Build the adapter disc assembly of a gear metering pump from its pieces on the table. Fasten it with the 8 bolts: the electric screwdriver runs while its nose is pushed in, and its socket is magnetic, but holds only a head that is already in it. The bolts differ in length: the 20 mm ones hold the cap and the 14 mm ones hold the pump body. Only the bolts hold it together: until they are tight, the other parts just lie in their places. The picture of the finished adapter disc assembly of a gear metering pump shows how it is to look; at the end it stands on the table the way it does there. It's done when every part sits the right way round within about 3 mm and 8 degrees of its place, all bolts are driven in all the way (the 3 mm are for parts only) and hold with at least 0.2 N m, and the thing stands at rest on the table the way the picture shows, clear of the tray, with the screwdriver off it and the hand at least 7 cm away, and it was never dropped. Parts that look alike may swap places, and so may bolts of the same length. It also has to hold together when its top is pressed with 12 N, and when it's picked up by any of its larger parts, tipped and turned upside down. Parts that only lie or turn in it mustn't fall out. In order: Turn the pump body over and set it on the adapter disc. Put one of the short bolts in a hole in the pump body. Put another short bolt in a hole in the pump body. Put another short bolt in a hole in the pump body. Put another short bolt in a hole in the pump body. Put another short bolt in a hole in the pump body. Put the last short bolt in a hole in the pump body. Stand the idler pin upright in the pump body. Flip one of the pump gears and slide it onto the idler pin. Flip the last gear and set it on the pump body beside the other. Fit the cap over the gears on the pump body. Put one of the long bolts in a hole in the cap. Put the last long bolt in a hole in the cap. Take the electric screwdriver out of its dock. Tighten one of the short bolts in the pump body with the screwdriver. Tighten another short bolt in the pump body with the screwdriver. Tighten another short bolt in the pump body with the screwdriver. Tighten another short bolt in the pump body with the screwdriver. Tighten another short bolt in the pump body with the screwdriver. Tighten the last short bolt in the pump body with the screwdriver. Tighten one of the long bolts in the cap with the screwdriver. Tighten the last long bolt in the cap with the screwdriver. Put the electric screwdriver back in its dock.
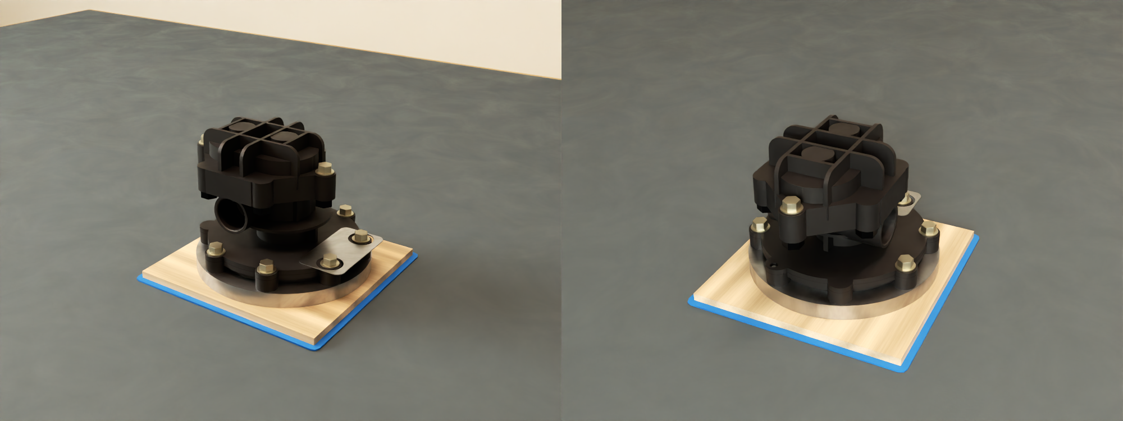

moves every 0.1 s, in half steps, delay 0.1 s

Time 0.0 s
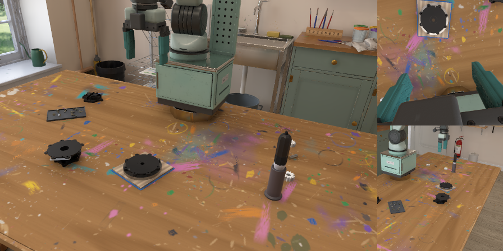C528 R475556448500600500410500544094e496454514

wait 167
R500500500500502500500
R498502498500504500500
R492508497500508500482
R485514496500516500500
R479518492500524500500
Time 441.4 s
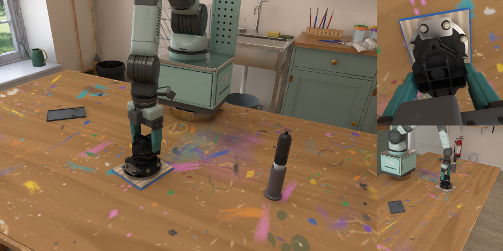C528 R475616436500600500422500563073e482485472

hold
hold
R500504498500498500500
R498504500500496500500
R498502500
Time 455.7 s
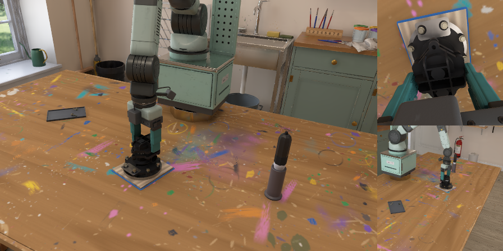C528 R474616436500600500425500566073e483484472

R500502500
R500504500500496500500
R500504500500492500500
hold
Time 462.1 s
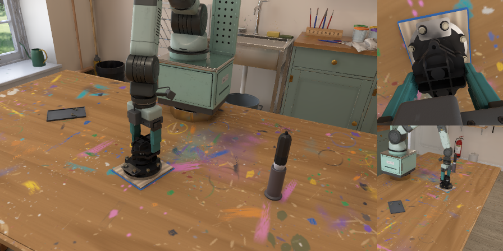C528 R474616436500600501425500566073e483485472

R498502500498496500500
R500502502500492500500
hold
R500504500500504502500
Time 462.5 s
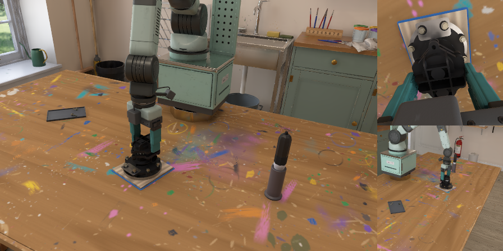C528 R474616436500600500424500565073e482485472

R498502500500508502500
R500502502500504500500
R500502502500498500500
R500504500500492500500
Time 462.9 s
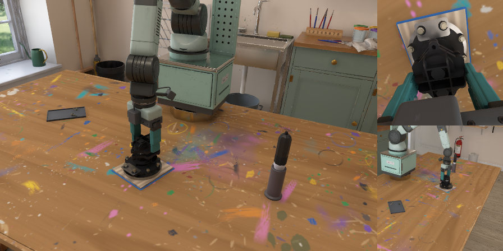C528 R474616436500600500426500567073e483485472

R502504500
R502502500500502500500
R500502502500508500500
R500502500
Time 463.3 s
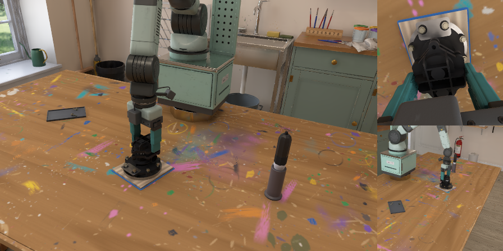C528 R474616436500600500424500565073e483485472

R502502500500498500500
R500504500500494500500
R498502500500494500500
R498502500500500500500
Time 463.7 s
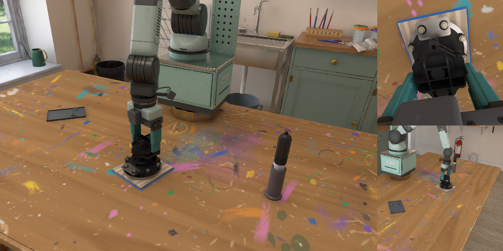C528 R474616436500600500424500565073e483485472

R500502498500506500500
R498504500500506500500
R498502500500500500500
R500502500498494502500
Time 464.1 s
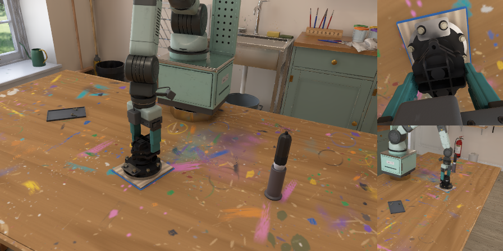C528 R474616436500600501426500567073e483485472

R502502502498492502500
R502502502500498500500
R498504502500506500500
R500504502500508500500
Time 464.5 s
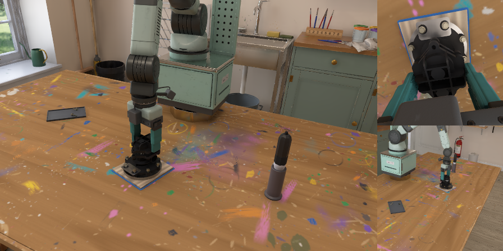C528 R474616436500600500424500565073e483484472

hold
R502502500500496500500
R502502498500492500500
R500502496
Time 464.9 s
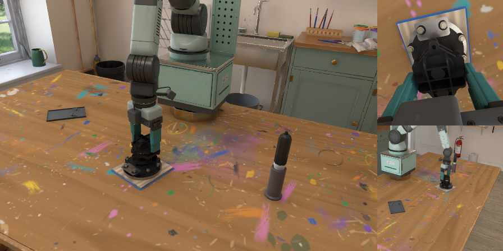C528 R474616436500600500425500566073e483484472

R500502498500502500500
R502504500500508500500
R502502500
R498502498500498500500
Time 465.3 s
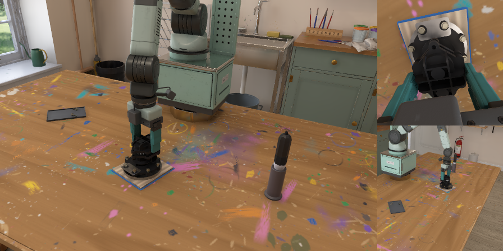C528 R474616436500600500425500567073e483485472

R496502500500492500500
R496502504
R498502502500502500500
R498502498500506500500
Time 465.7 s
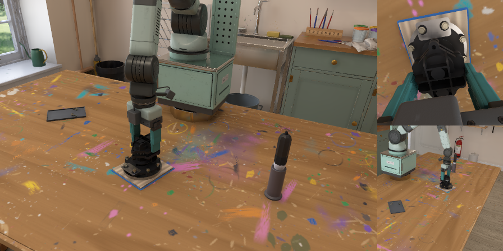C528 R474616436500600500424500564073e482485472

R498502500500506502500
R496502502500500502500
R500502504500494500500
R504504502500494500500
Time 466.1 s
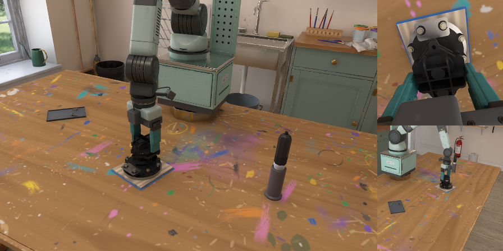C528 R474616436500600500425500567073e483485472

R502502502500498502500
R496502504500504500500
R498502504500506500500
hold
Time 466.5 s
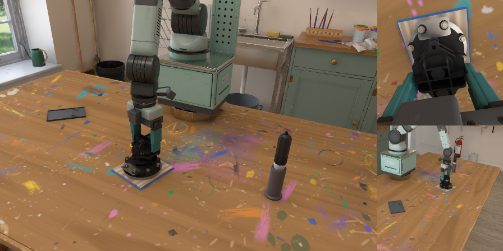C528 R474616436500600500425500566073e483484472

hold
hold
hold
Re539502488
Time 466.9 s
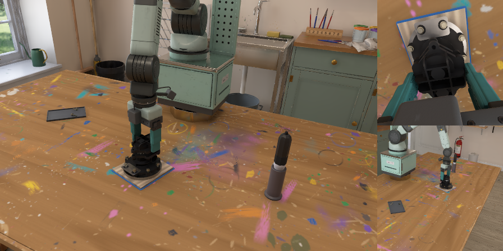C528 R474616436500600500426500567073e483484472

hold
R500498502500496500500
R500494502500494500500
R500492502
